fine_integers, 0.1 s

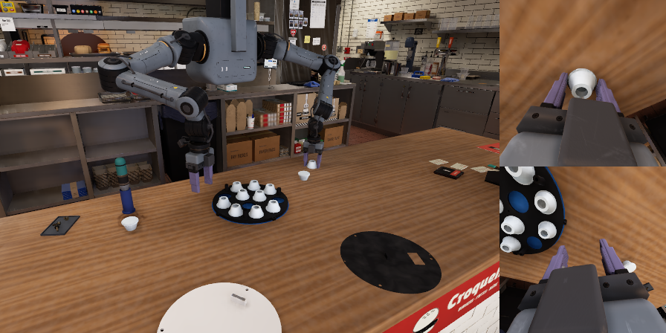R 380 -419 147, 0 0 -100, 32 -95 0, 63. L 343 280 14, 0 0 -100, -93 -37 0, 56. Base. Camera 1167 -937 597, -67 63 -38, 69 73 0
38029,-41901,14709,30987,5058,58,6254,34270,28011,1401,25958,-17692,41,5647,0,0,0

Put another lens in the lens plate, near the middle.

38028,-41902,14710,30987,5058,58,6254,34269,28009,1423,25962,-17682,44,3766,-5,1,-1
